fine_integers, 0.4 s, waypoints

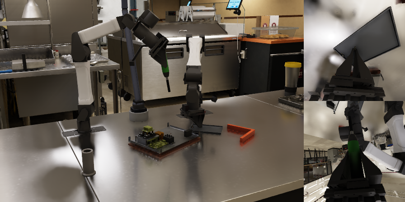R 232 38 1073, 28 70 -66, -93 37 0, 30. L 263 210 775, -1 0 -100, 100 2 -1, 6. Camera 1538 -589 1307, -89 38 -26, 40 92 -2
23247,3754,107323,-13208,19599,6050,3036,26267,20979,77509,-21996,-22353,190,587

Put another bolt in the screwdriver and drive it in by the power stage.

23244,3752,107331,-13207,19614,6041,2031,25924,20906,77543,-21997,-22236,370,2087
